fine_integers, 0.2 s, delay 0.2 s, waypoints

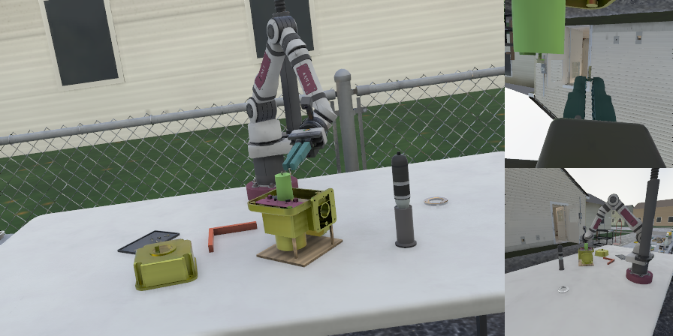R 540 38 985, 85 -45 -27, 48 88 4, 6. Camera 1689 -28 1258, -97 -2 -23, 2 99 -14
54040,3829,98486,4846,17883,-3103,611

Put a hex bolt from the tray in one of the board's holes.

54049,4429,92886,4081,18074,-3066,11
